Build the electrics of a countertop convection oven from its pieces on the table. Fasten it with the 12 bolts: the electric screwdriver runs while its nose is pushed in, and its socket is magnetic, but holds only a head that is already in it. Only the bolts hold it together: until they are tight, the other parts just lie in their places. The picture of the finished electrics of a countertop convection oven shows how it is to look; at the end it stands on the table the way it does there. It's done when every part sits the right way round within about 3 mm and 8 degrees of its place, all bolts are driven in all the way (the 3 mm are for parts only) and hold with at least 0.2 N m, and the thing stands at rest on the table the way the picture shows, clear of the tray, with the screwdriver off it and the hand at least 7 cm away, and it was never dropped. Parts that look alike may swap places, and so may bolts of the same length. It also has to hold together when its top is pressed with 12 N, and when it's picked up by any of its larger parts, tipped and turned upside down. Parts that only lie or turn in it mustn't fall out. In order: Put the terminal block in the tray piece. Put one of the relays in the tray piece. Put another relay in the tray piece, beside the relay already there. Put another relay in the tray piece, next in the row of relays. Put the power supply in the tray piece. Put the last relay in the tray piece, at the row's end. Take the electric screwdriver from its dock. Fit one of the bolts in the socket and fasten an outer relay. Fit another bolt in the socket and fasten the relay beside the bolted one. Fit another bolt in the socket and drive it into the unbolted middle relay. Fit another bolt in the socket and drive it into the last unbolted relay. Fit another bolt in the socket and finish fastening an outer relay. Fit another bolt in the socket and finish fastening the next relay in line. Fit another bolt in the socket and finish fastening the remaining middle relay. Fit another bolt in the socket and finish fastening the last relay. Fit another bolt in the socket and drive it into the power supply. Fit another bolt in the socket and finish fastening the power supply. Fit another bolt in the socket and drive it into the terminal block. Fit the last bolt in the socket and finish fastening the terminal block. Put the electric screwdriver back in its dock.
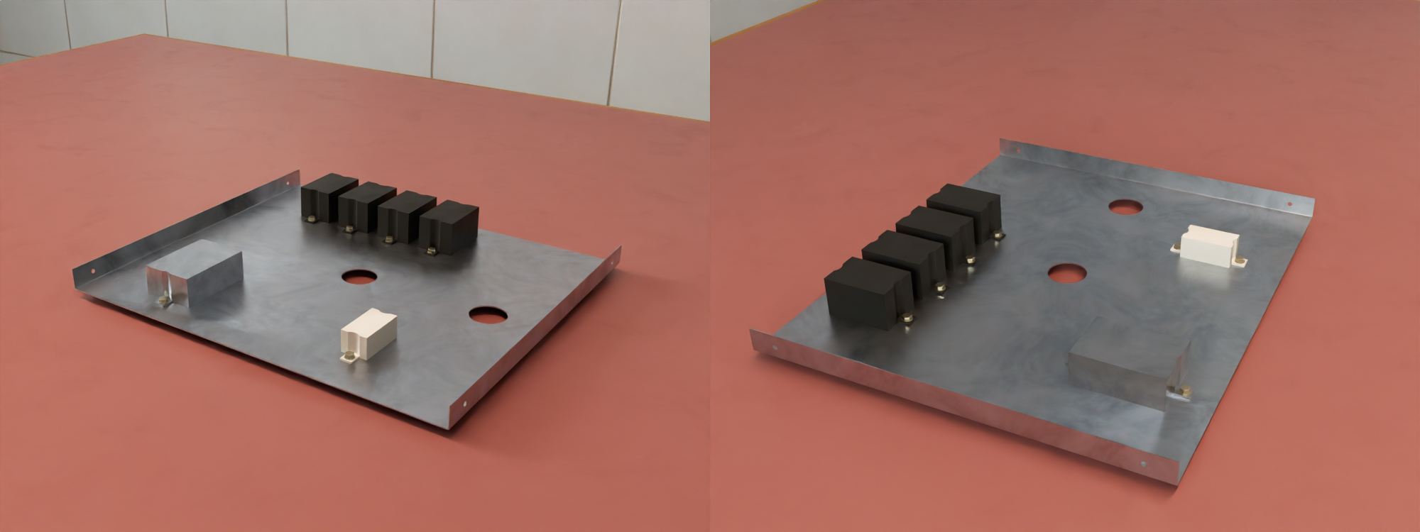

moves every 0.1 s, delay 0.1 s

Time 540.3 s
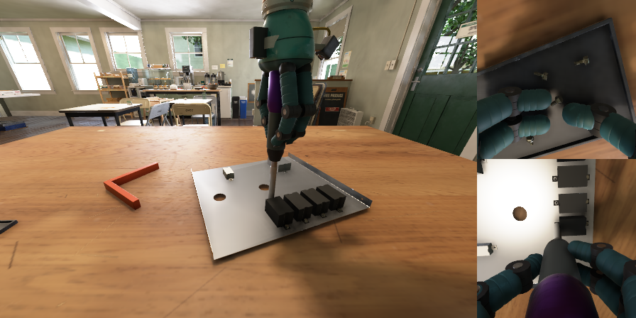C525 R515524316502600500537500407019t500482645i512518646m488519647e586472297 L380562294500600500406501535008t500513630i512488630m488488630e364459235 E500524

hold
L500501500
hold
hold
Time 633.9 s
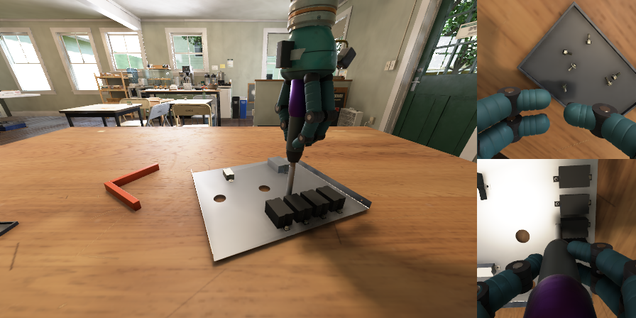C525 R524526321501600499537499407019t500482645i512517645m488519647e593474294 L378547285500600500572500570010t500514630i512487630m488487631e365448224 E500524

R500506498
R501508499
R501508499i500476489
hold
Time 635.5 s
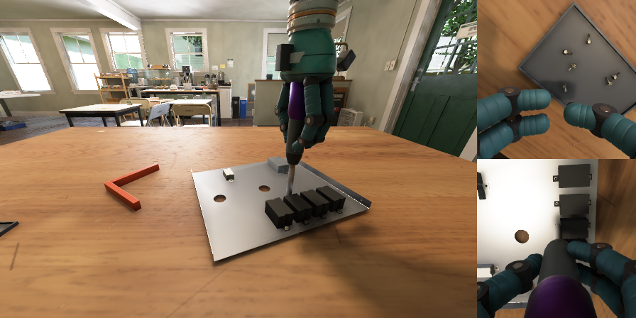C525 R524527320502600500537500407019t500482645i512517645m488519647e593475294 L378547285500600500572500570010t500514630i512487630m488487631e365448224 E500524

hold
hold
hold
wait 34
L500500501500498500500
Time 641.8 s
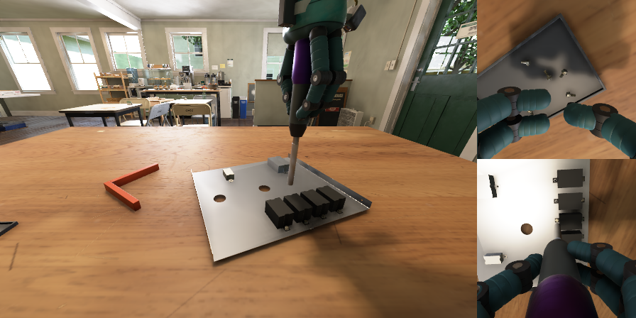C525 R524514320502600500537499407019t500482645i512517646m488519647e592468294 L376550296508600495416509554010t500514630i512487630m488487631e364458232 E500524

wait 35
L499502499
L499506498t500499500
L499511496
L498515496499501500500m500501500
L498517496e500504505
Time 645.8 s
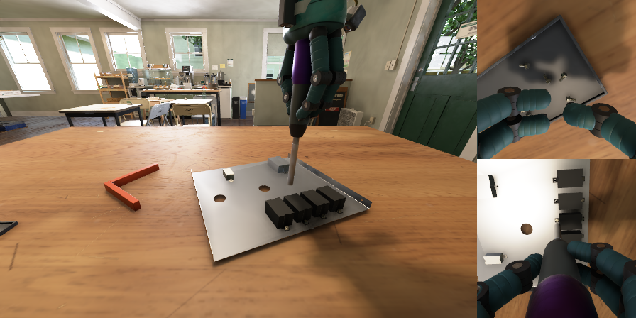C525 R524514320502600500537499407019t500482645i512517646m488519647e592468294 L375552296508600495416509554009t500514630i512487630m488487631e363459232 E500524

L498517497
L499513499
L500512498500501500500
L499506500
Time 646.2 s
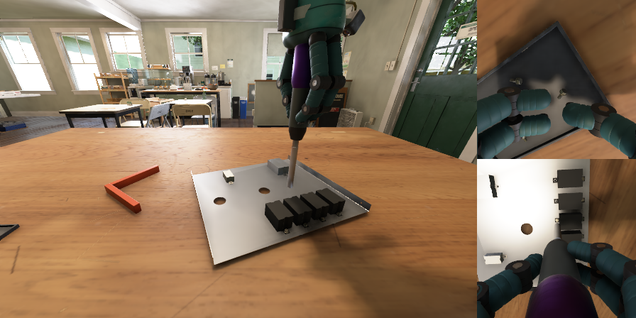C524 R525511319502600500536499407019t500482645i512517646m488519647e592464292 L375556295508600494418510556009t500513630i512487630m488488631e363458235 E500524

hold
hold
L500500500
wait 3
Ri500477490
L500501500
Rm500472488 L499502500
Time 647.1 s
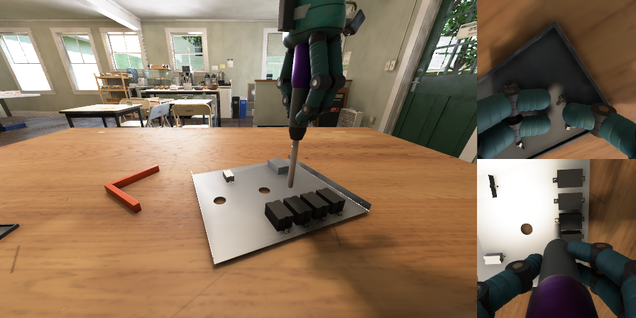C524 R525511319502600500536499407019t500482645i512517646m488519647e592463292 L375557295508600495418510557009t500513630i512487630m488488631e363458236 E500524

L499502500
L500502500
L500503500
L500503500
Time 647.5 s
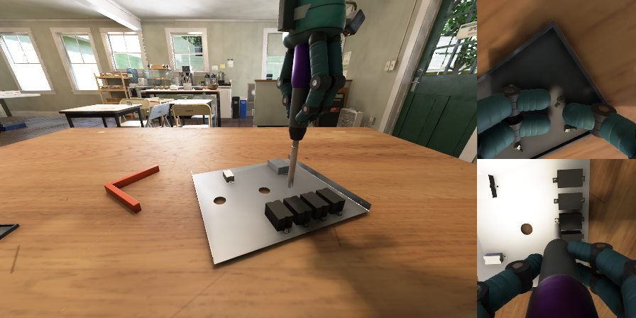C524 R525511319502600500536499407019t500482645i512518646m488519647e592463292 L375558295508600495418510557009t500513630i512487630m488488631e363459236 E500524

L500500500
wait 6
Lt500497500i500503500m500504500
Lt500495500i500505500m500505500
Lm500505500
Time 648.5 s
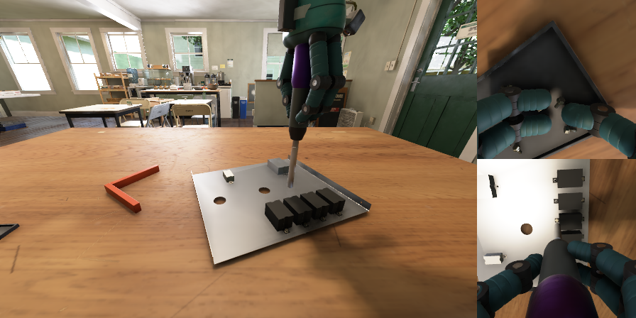C524 R525511319502600500536499407019t500482645i512518646m488519647e592464292 L375559295508600495418510557006t500512629i512489630m488490631e363459236 E500524

Lt500496500i500505500m500505500
Lt500496500i500505500
Lt500501500i500501500m500501500
hold
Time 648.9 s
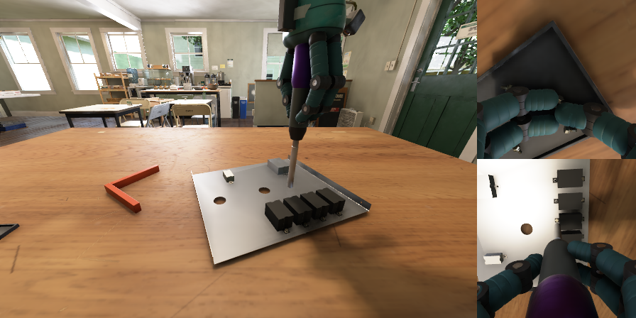C524 R525511319502600500536499407019t500482645i512518646m488519647e592463292 L375559295508600495418510557000t500507630i512494631m488495631e363459236 E500524

Lm500499499
Lt500499500i500501500m500501500
Lm500501500
Lm500501500
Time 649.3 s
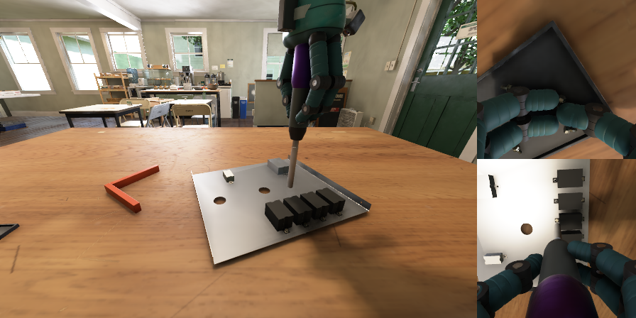C524 R525511319502600500536499407019t500482645i512518646m488519647e592464292 L375559295508600495418510557000t500508629i512494631m488495631e363459236 E500524

hold
hold
hold
hold
Rm500472487
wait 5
Lt500498499i500501499m500502499
Lt500497498i500502498m500503498
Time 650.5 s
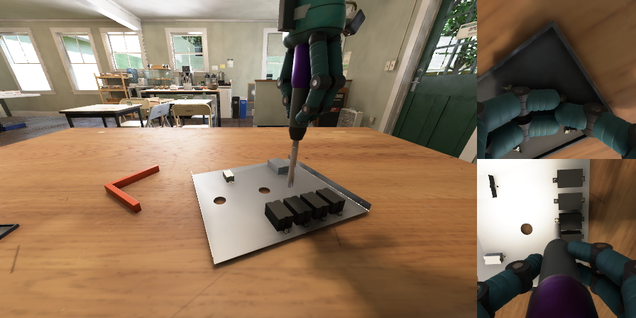C524 R525511319502600500536499407019t500482645i512518646m488519647e592464292 L375559295508600495418510557000t500508630i512494631m488495631e363459236 E500524

L500499500
L500498500i500502499
L500495500
L500493500
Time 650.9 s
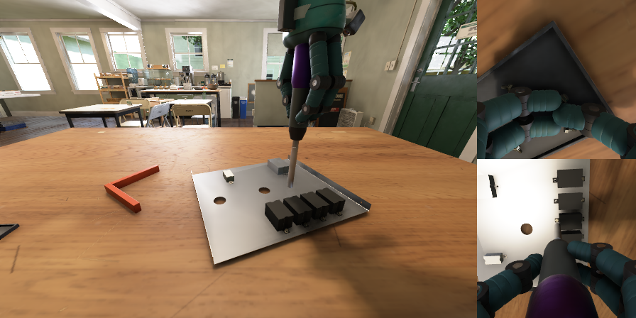C524 R525511319502600500536499407019t500482645i512518646m488519647e592464292 L375558295508600495418510557000t500506628i512495629m488497630e363459236 E500524

L500491501
L501489501
L501491500
hold
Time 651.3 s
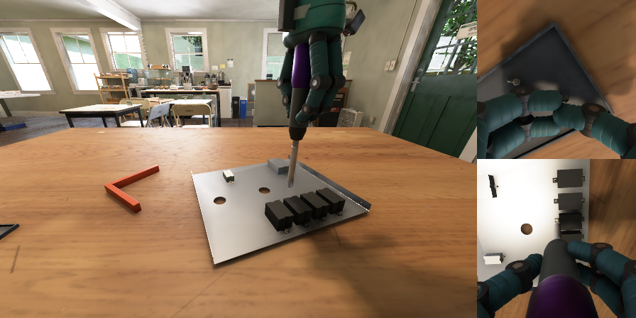C524 R525511319502600500536499407019t500482645i512518646m488519647e592463292 L375555296508600495418509557000t500506628i512496629m488497630e363457235 E500524

hold
hold
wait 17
L501499500500502501500
L503498501500506501500
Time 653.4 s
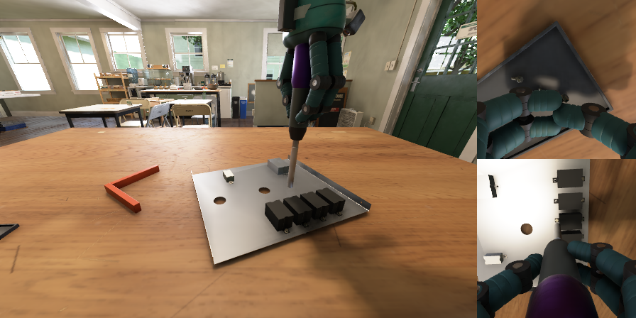C524 R525511319502600500536499407019t500482645i512517646m488519647e592464292 L375554295508600495418509557000t500506628i512496629m488497630e363457235 E500524

L507497502500513500500
L512497503500521500500
L516497504501529502500
L520495505501535503500
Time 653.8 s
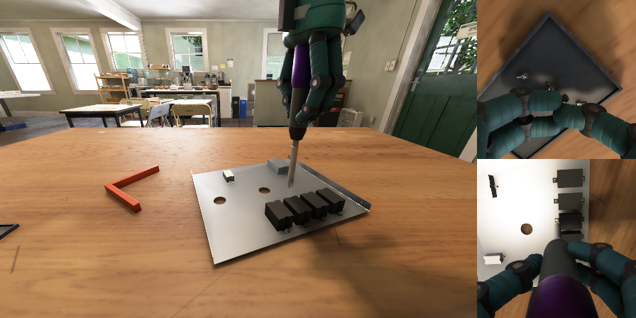C524 R525511319502600500536499407019t500482645i512517646m488519647e592463292 L379552296505600493434508575000t500506628i512496629m488497630e363457236 E500524

L522494504502538504500
L523494504504538505500
L523493504506539505500
L523493504507540505500
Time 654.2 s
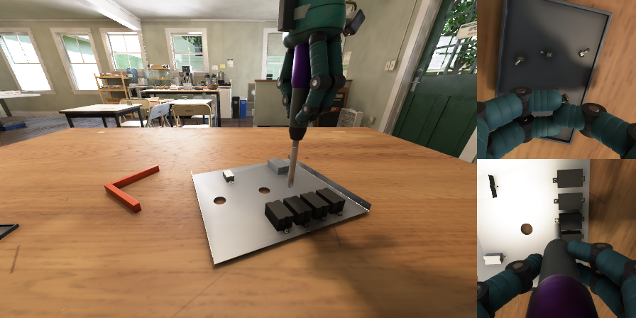C524 R525511319502600500536499407019t500482645i512517646m488519647e592464292 L388550298496600498485501599000t500506628i512496629m488497630e364458238 E500524

L522493504508540505500
L522494504509540503500
L522495503509539502500
L521495503510539501500
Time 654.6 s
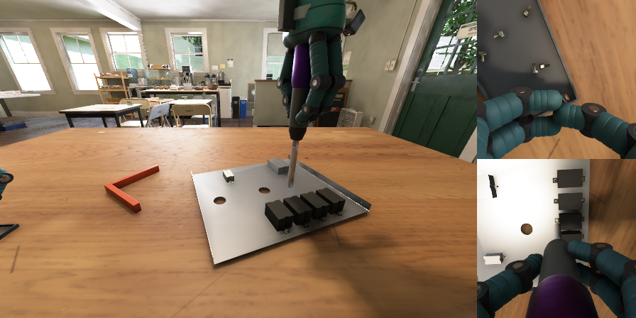C524 R525511319502600500536499407019t500482645i512517646m488519647e592463292 L398547300493599515545490589000t500506628i512496629m488497630e364457237 E500524

L521495503510539499500
L521495503509539497500
L520496504509540496500
L519497504508539495500
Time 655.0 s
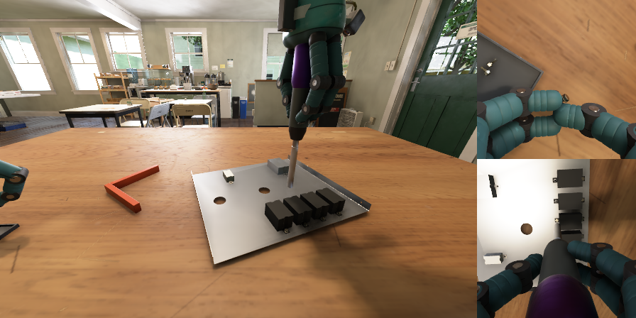C524 R525511319502600500536499407019t500482645i512517646m488519647e592464292 L407545302508595529586478546000t500506628i512496629m488497630e363454233 E500524

L518497505507537494500
L518496506507536493500
L517496506506534493500
L518497506505532493500e501509511
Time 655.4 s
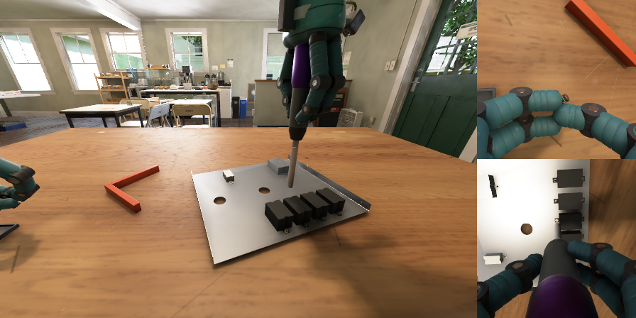C524 R525511319502600500536499407019t500482645i512517646m488519647e592464292 L416543305533590528594467493000t500506628i512496629m488497630e363453232 E500524

L519498507504530492500
L521497507504526491500
L521497505503521490500
L522497504502516490500
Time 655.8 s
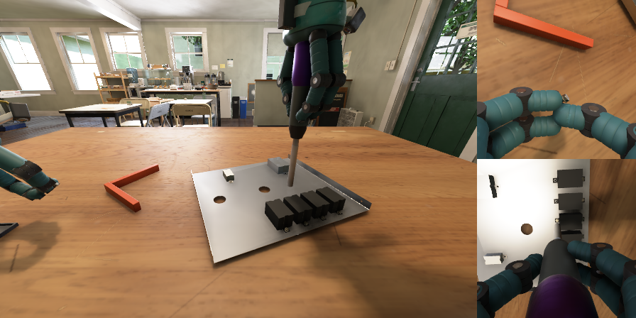C525 R524515320502600500537499407019t500482645i512517646m488519647e592468294 L424546307553583516579458455000t500506628i512496629m488497630e364463237 E500524

L522496505502511490500
L522496505501506490500
L522497505501503490500
R495496500500495501500 L522498505501501490500
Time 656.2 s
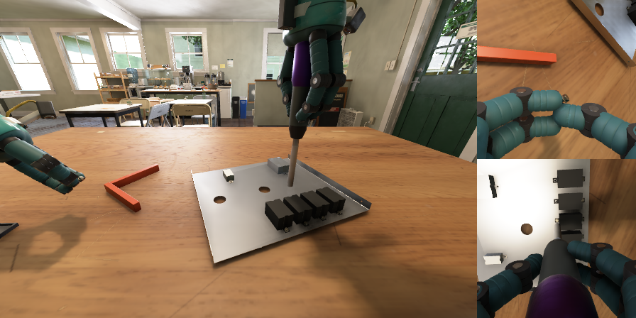C525 R524515320502600500537499407019t500482645i512517646m488519647e592468294 L434545309567574509565449444000t500506628i512496629m488497630e365470242 E500524

R489493500500489503500 L522498505501500490500
R479488499500481506500 L521499505500500490500
R470483498501473508500 L522500505500500490500
R466480498502468509500 L521500505501500490500
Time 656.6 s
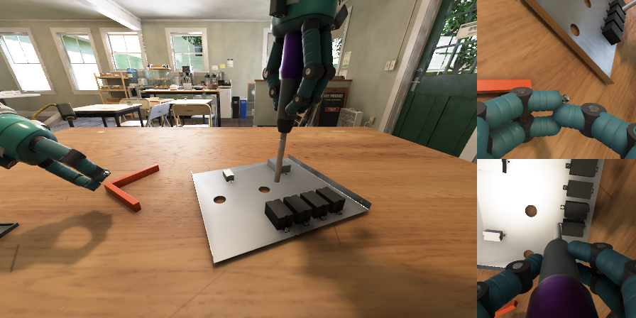C525 R517512320495600499556502417019t500482645i512518646m488519647e590468295 L444544312577563509556440443000t500506628i512496629m488497630e366477245 E500524

R465479499503465510500 L520500506501499490500
R464479500504465510500 L521500506500499490500
R464480500505466510500 L522499505500500490500e507517508
R464480500506466510500 L522500505501500490500
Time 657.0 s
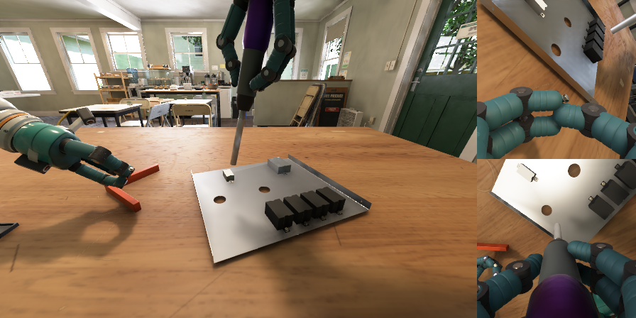C525 R501503319481598498588516456019t500482645i512517646m488519647e581467298 L454543314586550510546433442000t500506628i512496629m488497630e368485248 E500524

R464479500508467511500 L522499505501500491500
R466484499508470510500 L520500504500500491500
R470490499507475508500 L518499504500500492500t500498499
R478503500505483505500 L513500503501500494500t500497499m500502499
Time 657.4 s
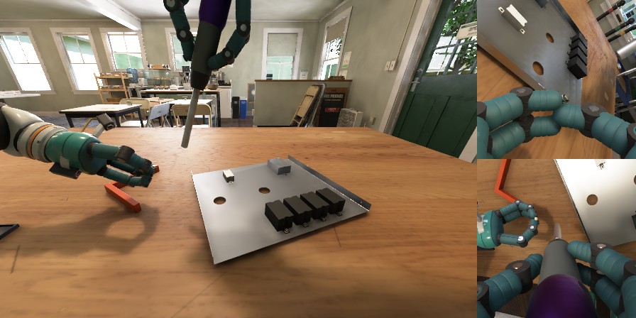C524 R486491318468595497595532501019t500482645i512518646m488519647e572462298 L463538316592538509536427441000t500506628i512496629m488497630e371489252 E500524

R485512501502492503500 L508500502501500496500t500498500
R492514500 L504500501
R495510498 Lt500499499
R498504498501500500500
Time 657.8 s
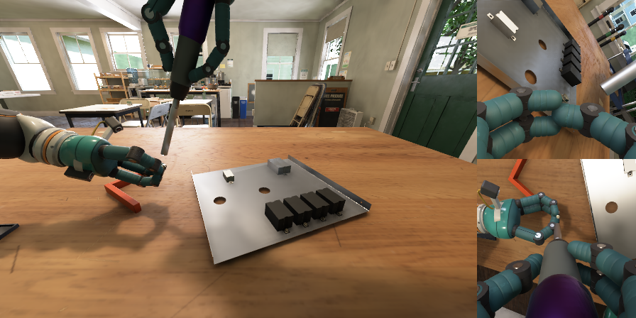C524 R480496318465594495593535513019t500482645i512518646m488519647e568465299 L467538317594533509532426441000t500505629i512496630m488497630e373494253 E500524

hold
R501499500500500500500
hold
hold
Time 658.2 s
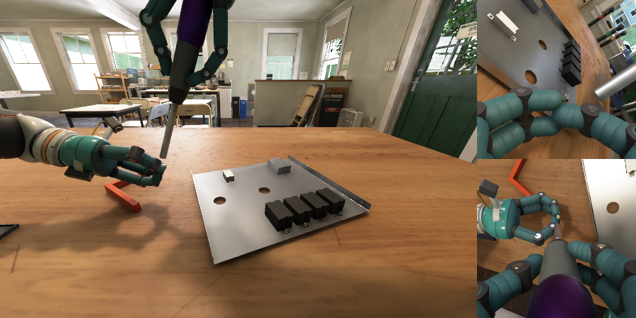C524 R480496318465594496593535513019t500482645i512518646m488519647e568466299 L467538317594533509532426441000t500505628i512496629m488497630e373494253 E500524

Rt500530485
R500499500
hold
hold
hold
hold
hold
hold
hold
hold
hold
hold
hold
Rm500471487
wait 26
R500501502
R499503504
R499504505
R499503505
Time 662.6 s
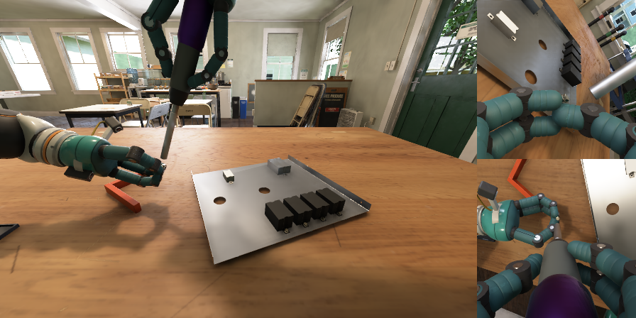C524 R480497319465594496593535513019t500482645i512517646m488519647e567466299 L467538317594533509532426441000t500505628i512496629m488497630e373494253 E500524

R499504504
R499506501
R499505500
R498503500 L500499500
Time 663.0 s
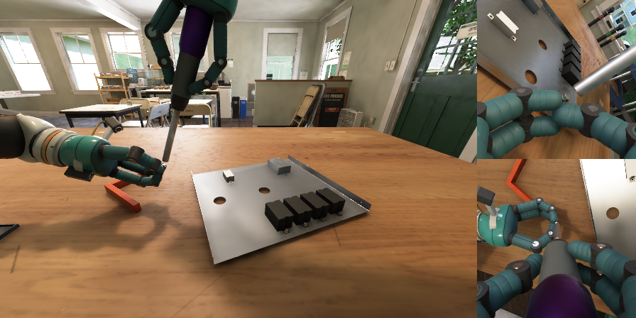C524 R479500320465594496593535513019t500482645i512517646m488519647e567467299 L467538317594533509532426441000t500505628i512496629m488497630e373494253 E500524

R498502500
R499501500
R500500500501497500500
R499501500503492500500
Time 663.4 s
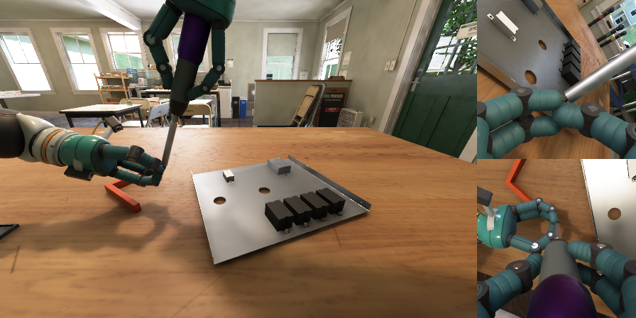C524 R479501320465594496593535513019t500482645i512517646m488519647e566468299 L466538317594533509532426441000t500505628i512496629m488497630e373494253 E500524

R499501500507481501500
R499500500512469502500
R500499499515462502500
R500499499513464502500
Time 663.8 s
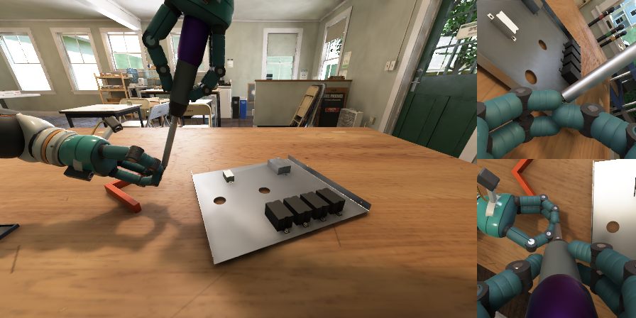C524 R478502320465594496584533542019t500482645i512517646m488519647e566469299 L466538317594533509532426441000t500505628i512496630m488497630e373494253 E500524

R500499500503490501500
R500500500492521499500
R500499500486539498500
R499499500483545498500
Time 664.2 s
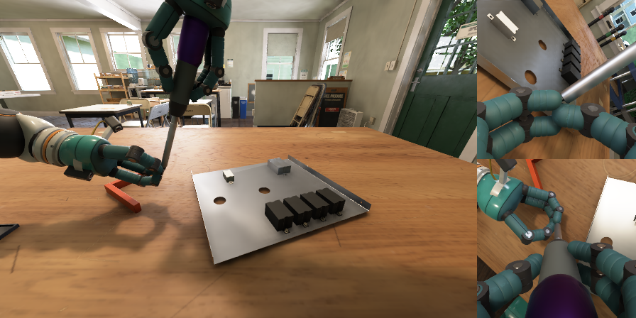C524 R478502320465594496577532555019t500482645i512517646m488519647e566469299 L466538317594533509532426441000t500505628i512496630m488497630e373494253 E500524

R500499501482547498500
R500500501482547498500
R500500501482546497500
R500500500484541498500
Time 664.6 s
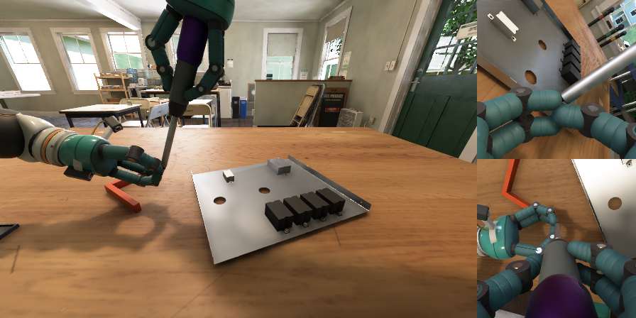C524 R478502320465594496593534485019t500482645i512518646m488519647e566468299 L466538317594533509532426441000t500505628i512496630m488497630e373494253 E500524

R500499499494517499500m500471486
R500499500504490501500
R500499500505485501500
hold
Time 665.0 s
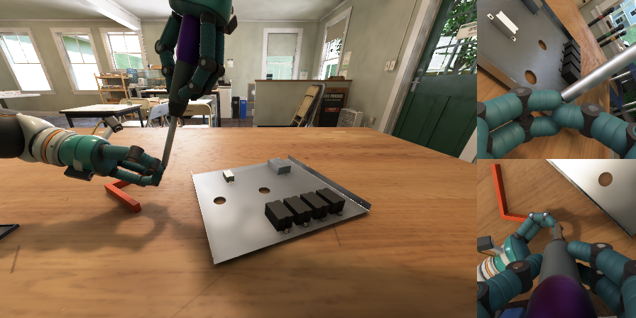C524 R478502321466594495586530458019t500482645i512517646m488519647e566468299 L466538317594533509532426441000t500505628i512496630m488497630e373494253 E500524

R500500499501499500500
hold
hold
hold
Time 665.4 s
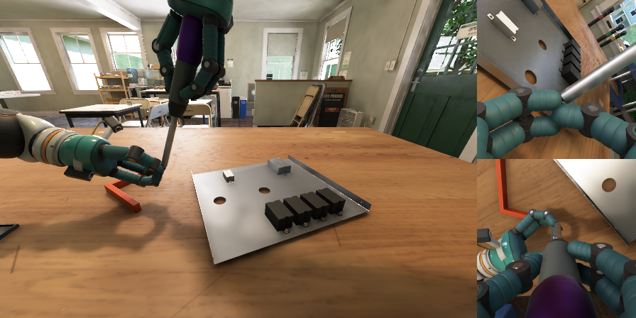C524 R478502320466594496588531464019t500482645i512517646m488519647e566468299 L466538317594533509532426441000t500505628i512495630m488497630e373494253 E500524

hold
R500499500
L500500499t500499500i500501500m500501500
L500501499
L499503499t500500501
L499506499m500501500
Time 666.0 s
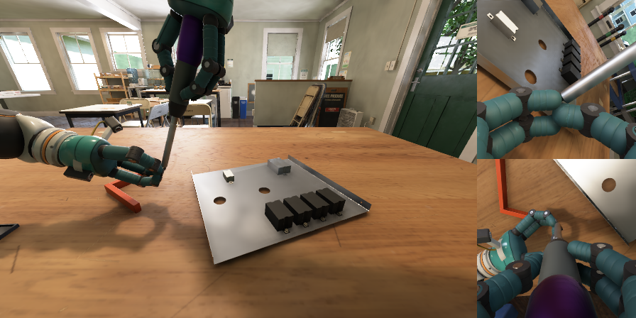C524 R478502320466594495588531464019t500482645i512517646m488519647e566468299 L466538317594533509532426441000t500506629i512496630m488497630e373494252 E500524

L498508499i500499500
L496509499i500500501
L496508500m500500499
hold
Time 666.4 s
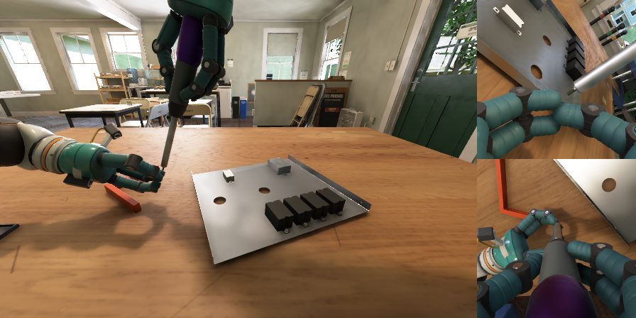C524 R478502320466594495588531464019t500482645i512517646m488519647e566468299 L465542317594533509532426441000t500506629i512495630m488496631e373495252 E500524

L500501500
Lm500501500
Li500500499m500501500
hold
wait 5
